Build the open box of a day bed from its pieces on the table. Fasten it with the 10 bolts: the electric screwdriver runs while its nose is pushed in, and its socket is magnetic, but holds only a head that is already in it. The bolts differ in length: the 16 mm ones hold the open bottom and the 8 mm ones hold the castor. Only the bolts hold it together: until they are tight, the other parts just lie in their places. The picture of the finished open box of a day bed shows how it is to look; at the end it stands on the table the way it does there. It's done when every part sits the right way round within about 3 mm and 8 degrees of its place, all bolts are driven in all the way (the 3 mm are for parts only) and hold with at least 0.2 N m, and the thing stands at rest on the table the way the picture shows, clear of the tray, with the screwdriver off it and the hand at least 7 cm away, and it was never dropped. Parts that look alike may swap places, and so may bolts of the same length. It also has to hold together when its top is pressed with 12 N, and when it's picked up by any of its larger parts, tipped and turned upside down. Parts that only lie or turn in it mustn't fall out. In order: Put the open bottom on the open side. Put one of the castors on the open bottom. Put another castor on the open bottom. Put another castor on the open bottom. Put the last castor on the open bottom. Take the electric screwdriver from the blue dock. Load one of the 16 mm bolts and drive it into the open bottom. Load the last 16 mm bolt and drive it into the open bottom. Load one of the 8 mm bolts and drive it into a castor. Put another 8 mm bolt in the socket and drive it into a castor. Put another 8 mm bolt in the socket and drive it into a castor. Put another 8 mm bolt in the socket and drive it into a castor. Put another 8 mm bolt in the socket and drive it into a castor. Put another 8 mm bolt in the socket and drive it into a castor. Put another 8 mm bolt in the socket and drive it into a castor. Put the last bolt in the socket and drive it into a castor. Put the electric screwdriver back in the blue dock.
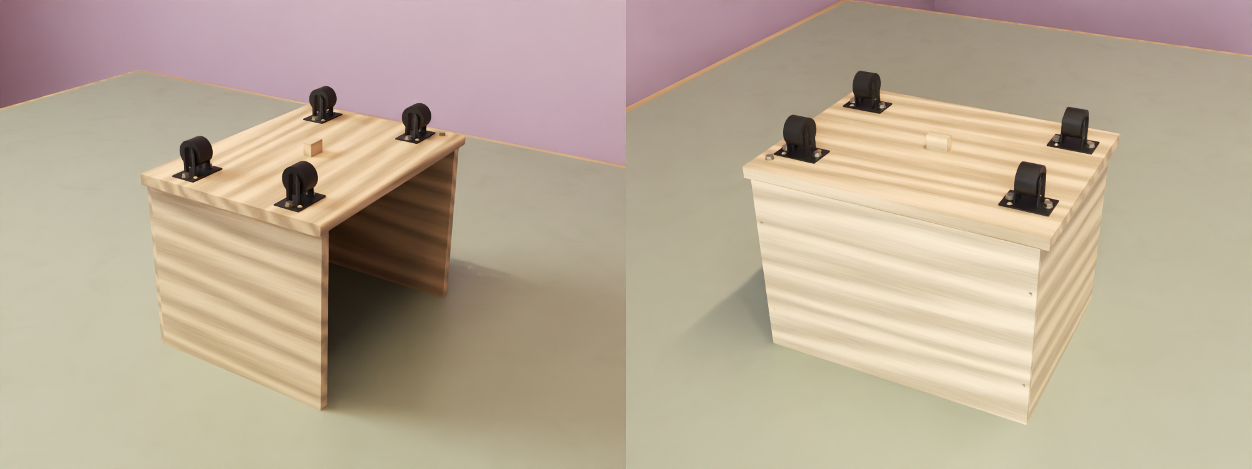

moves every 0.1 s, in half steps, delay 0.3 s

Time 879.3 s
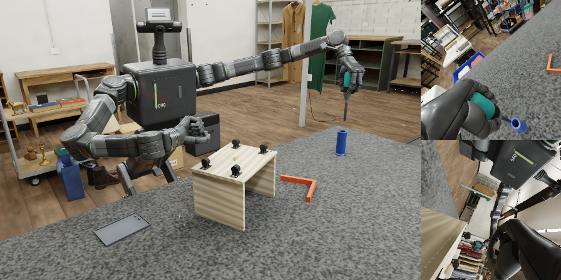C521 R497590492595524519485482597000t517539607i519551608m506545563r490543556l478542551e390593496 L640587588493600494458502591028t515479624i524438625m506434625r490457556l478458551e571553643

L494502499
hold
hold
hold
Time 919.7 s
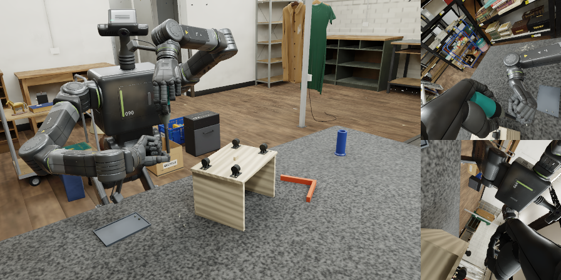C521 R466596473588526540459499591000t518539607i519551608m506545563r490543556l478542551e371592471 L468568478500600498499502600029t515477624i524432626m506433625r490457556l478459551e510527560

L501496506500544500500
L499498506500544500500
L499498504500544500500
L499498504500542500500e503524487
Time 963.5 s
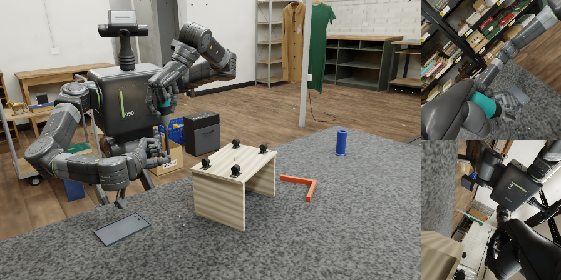C521 R466597473586520546454493589000t518539607i520551608m506545563r490543556l478542551e374594472 L470569473497600498586503551029t515477624i524432625m506432625r490457556l478459551e510544550

L502498502498464500500
L500496502498464500500
L501496504500462500500e508476519
Re504500499 L501496504500474500500
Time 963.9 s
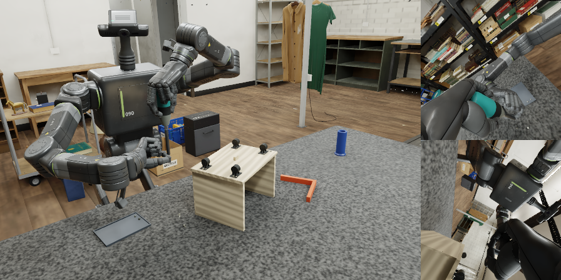C521 R466597473586520546454493589000t517539607i519551609m506545563r490543556l478542551e374594472 L471569475498600498572503569029t515477624i524432625m506432625r490457556l478459551e513543554

L501494504500496500500
L503500503500514500500t504473492
L500494502500520500500
L499496504500514500500
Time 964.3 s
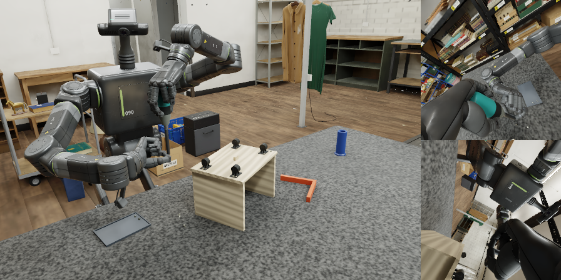C521 R466596473586520546454493589000t518539607i519551608m506545563r490543556l478542551e374593472 L470569476498600497557503582029t515477624i524432625m506432625r490457556l478459551e515539557

L497496505500504500500t503473491
L499496504500496498500e498492502
Re504500501
hold
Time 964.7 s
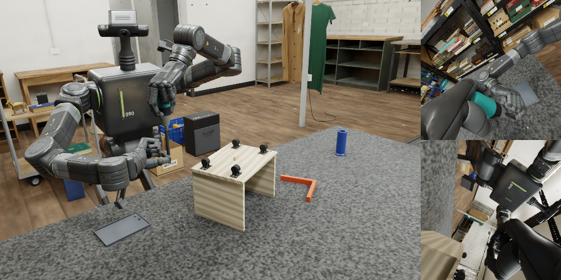C521 R466597473586520546454493589000t518539607i519551608m506545563r490543556l478542551e374594472 L470569475498600498565503576029t516477624i524432626m506432625r490457556l478459551e515541556

hold
hold
hold
hold
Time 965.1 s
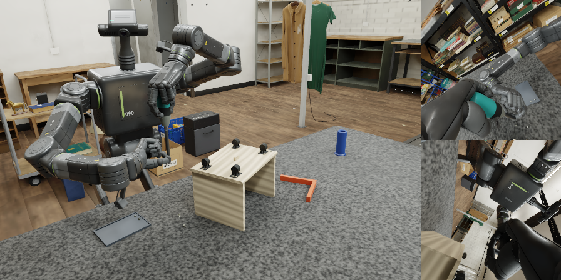C521 R466597473586520546454493589000t518539607i519551608m506545563r490543556l478542551e374594472 L470569475499600498563502578029t516477624i524432626m506432625r490457556l478459551e515541556

hold
hold
hold
hold
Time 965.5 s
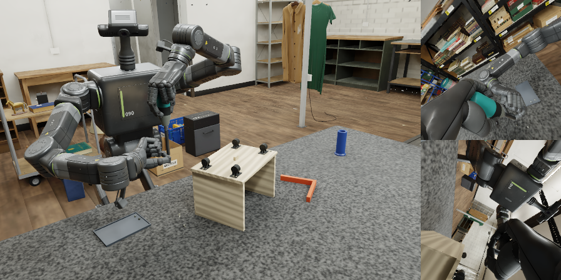C521 R466597473586520546454493589000t518539607i519551608m506545563r490543556l478542551e374594472 L470569475499600498563503578029t516477624i524432626m506432625r490457556l478459551e515541556

hold
hold
hold
hold
hold
Lt502473491
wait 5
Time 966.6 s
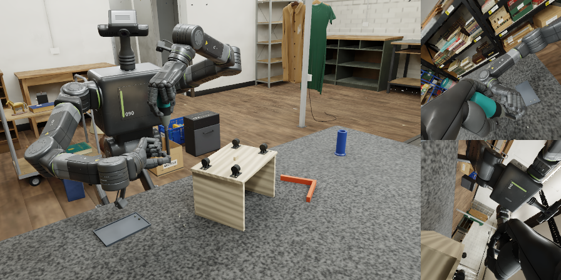C521 R466597473586520546454493589000t518539607i519551608m506545563r490543556l478542551e374594472 L470569475499600498563503578029t515476624i524432625m506432625r490457556l478459551e515541556

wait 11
Li498514496
hold
hold
L501496504
hold
hold
L501492504
L501490504e498492500
Rt502513493e502500500 L501488504
Le498494500
Re501516496
Le497488503
hold
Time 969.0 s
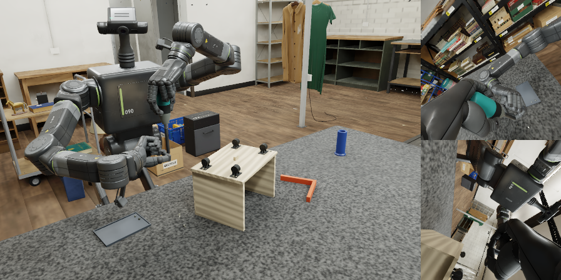C521 R466596473587520546454493589000t517539607i519551608m506545563r490543556l478542551e375592472 L470568475499600497563503577029t515476624i524432626m506432626r490457556l478459551e514540556

hold
hold
hold
hold
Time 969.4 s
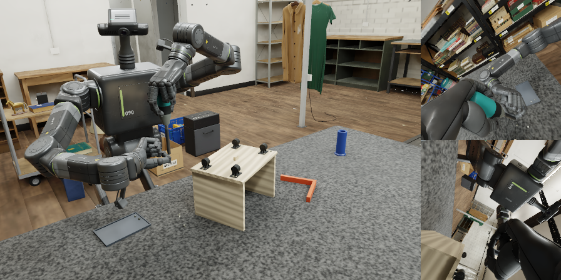C521 R466596473587520546454493589000t518539607i519551608m506545563r490543556l478542551e374593472 L471568475499600498563503578029t515476624i524432626m506432626r490457556l478459551e514540556

hold
hold
hold
hold
hold
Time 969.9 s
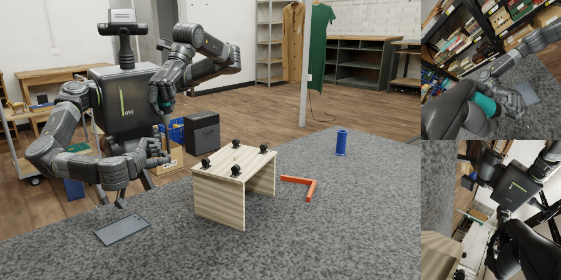C521 R466597473586520546454493589000t518539607i519551608m506545563r490543556l478542551e374593472 L471568475499600498563503578029t515476624i524432626m506432626r490457556l478459551e514540556

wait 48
L499494504
L497494505t504474492
hold
L497496505
Lt503473491
hold
hold
hold
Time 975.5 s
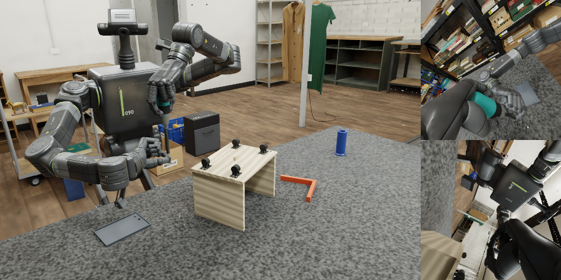C521 R466597473586520546454493589000t518539607i519551608m506545563r490543556l478542551e374593472 L470568475499600498563502578029t516477624i524432626m506432626r490457556l478459551e514540556

Ri504484486
hold
Lt502474492
hold
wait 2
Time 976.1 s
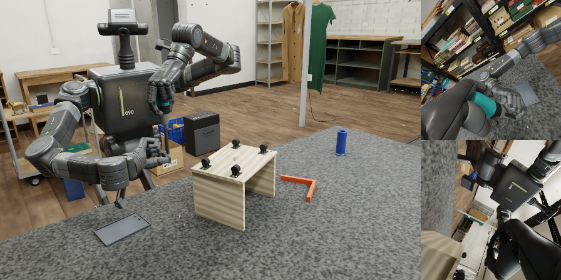C521 R466597473586520546454493589000t517539607i519551608m506545563r490543556l478542551e374593472 L470568475499600498563502578029t516476624i524432626m506432626r490457556l478459551e514540556

hold
L500498502
L500500502
L500502502
hold
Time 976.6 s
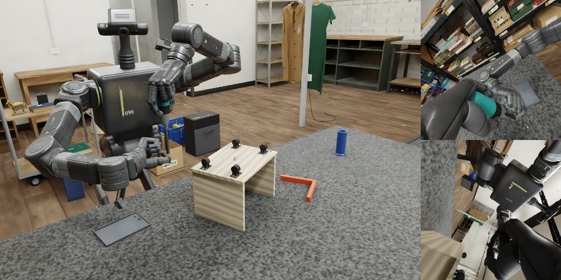C521 R466597473586520546454493589000t517539607i519551608m506545563r490543556l478542551e374593472 L470568475499600498563502578029t516476624i524432626m506432626r490457556l478459551e514540556

L501502504
hold
hold
Rt501513493
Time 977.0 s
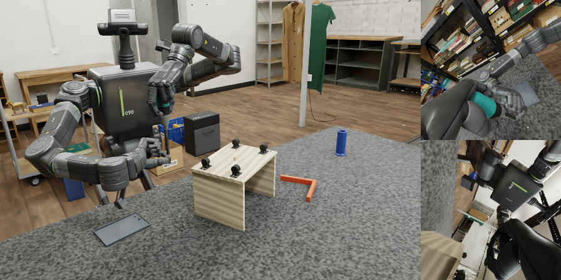C521 R466597473586520546454493589000t518539607i519551608m506545563r490543556l478542551e374593472 L470569475499600498563503578029t516476624i524432626m506432626r490457556l478459551e514540556

hold
hold
hold
hold
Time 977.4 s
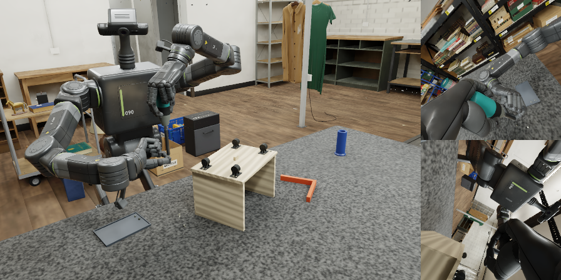C521 R466597473586520546454493589000t518539607i519551608m506545563r490543556l478542551e374593472 L470569475499600498563502578029t515476624i524432626m506432626r490457556l478459551e514540556

hold
hold
Lt502474492
hold
Rt500513493
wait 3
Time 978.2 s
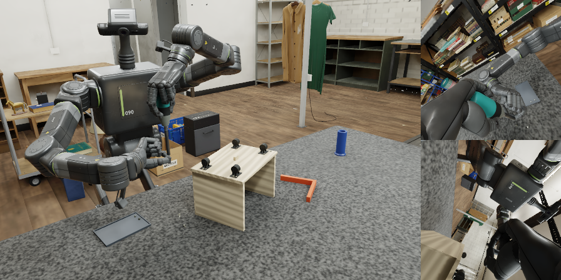C521 R466597473586520546454493589000t518539607i519551608m506545563r490543556l478542551e374593472 L470569475499600498563502578029t515476624i524432626m506432626r490457556l478459551e514540556

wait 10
R501498504
hold
hold
hold
Rt499513493
hold
hold
hold
hold
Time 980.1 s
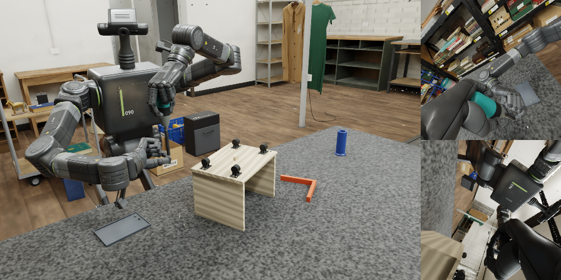C521 R466597473586520546454493589000t518539607i519551608m506545563r490543556l478542551e374593472 L470569475499600498563502578029t515476624i524432626m506432626r490457556l478459551e515540556

hold
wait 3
L499494504498508500500
L499494504498520502500
L501494504500528502500
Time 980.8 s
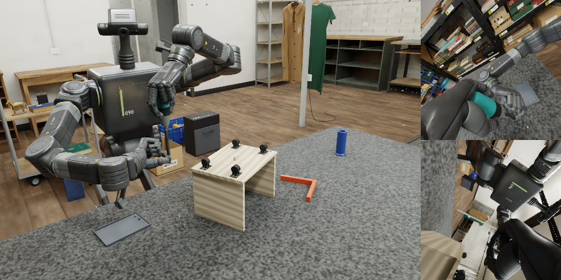C521 R466597473586520546454493589000t518539607i519551608m506545563r490543556l478542551e374593472 L470569475499600498563502578029t515476624i524432626m506432626r490457556l478459551e515540556

L500496502500530500500
L500496502500530500500
L499496504500528500500
hold
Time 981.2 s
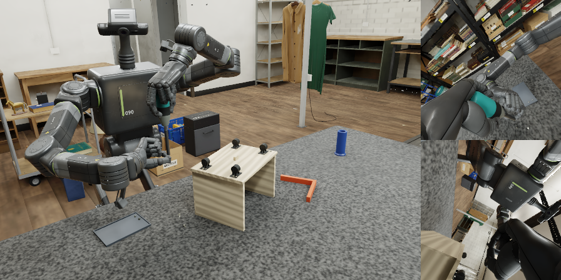C521 R466597473586520546454493589000t517539607i519551608m506545563r490543556l478542551e374593472 L470569474498600498573503569029t515476624i524432626m506432626r490457556l478459551e514542554

L501494504498498500500
L501494504498490500500
hold
hold
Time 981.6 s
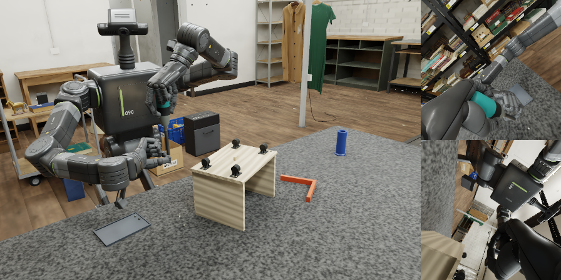C521 R466597473586520546454493589000t517539607i519551608m506545563r490543556l478542551e374593472 L470569473498600498582503557029t515476624i524432626m506432626r490457556l478459551e511544552

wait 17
Lt504474492
hold
hold
hold
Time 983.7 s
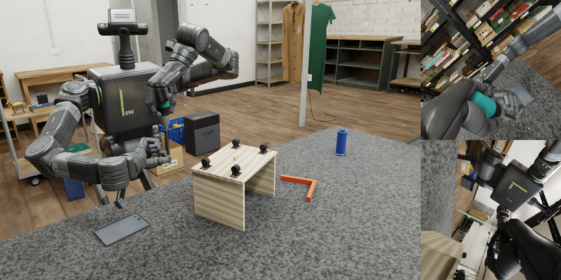C521 R466597473586520546454493589000t517539607i519551608m506545563r490543556l478542551e374593472 L470569474498600498579503561029t515476624i524432626m506432626r490457556l478459551e512544552

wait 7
Lt502474492
hold
hold
hold
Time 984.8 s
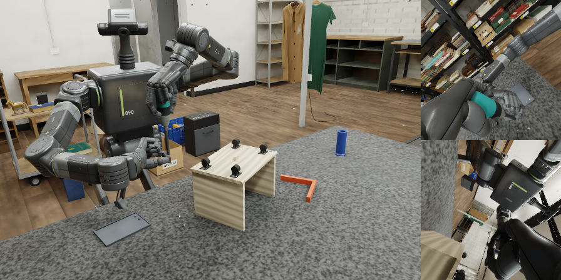C521 R466597473586520546454493589000t517539607i519551608m506545563r490543556l478542551e374593472 L470569474498600498579503561029t516477624i524432626m506432626r490457556l478459551e512544552

hold
hold
L501494504
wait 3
L502494502
hold
L501494504
hold
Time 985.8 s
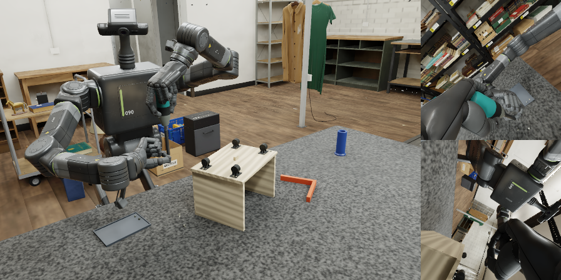C521 R466597473586520546454493589000t517539607i519551608m506545563r490543556l478542551e374593472 L470569474498600498579503561029t515476624i524432626m506432626r490457556l478459551e512544552

hold
Lt503474491
Rt501513494
hold
hold
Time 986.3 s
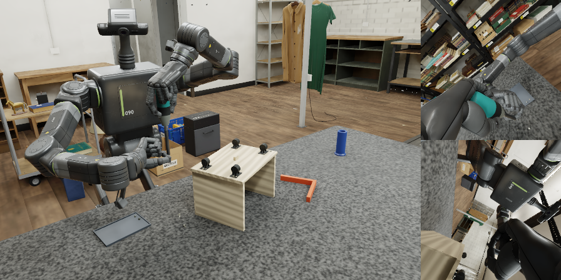C521 R466597473586520546454493589000t517539607i519551608m506545563r490543556l478542551e374593472 L470569474498600498579503561029t515476624i524432626m506432626r490457556l478459551e512544552

Ri504484485
hold
hold
hold
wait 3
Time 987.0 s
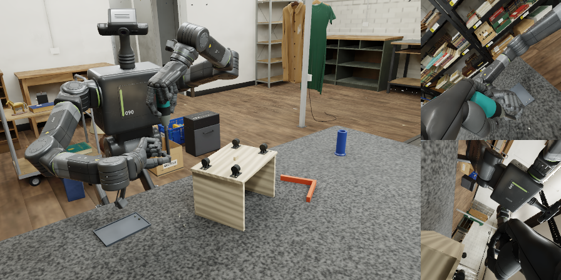C521 R466597473586520546454493589000t517539607i519551609m506545563r490543556l478542551e374593472 L470569474498600498579503561029t515476624i524432626m506432626r490457556l478459551e512544552

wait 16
Rt502513493 Lm499512495
hold
hold
hold
Lt502474492
hold
hold
hold
hold
hold
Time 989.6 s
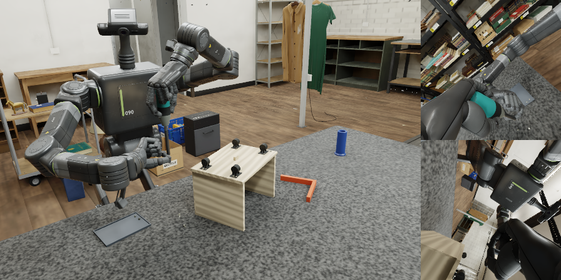C521 R466597473586520546454493589000t517539607i519551609m506545563r490543556l478542551e374593472 L470569474498600498579503561029t515476624i524432626m505432625r490457556l478459551e512544552

hold
hold
hold
hold
hold
hold
hold
hold
hold
hold
hold
hold
hold
hold
Lt502474492
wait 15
Lt501474492m501512496
hold
hold
Lt502474492
Lt503474492m499513495
hold
